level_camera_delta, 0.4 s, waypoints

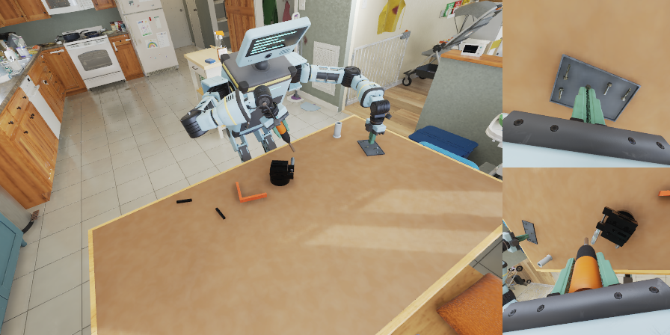R 81 577 944, 37 91 20, -83 42 -37, 36. L 595 825 1163, -1 100 -1, 19 0 -98, 3. Base. Camera 1617, -7 63 77, 99 11 0

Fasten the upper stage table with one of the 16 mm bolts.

R500499500500500500490 L438474476497446515497
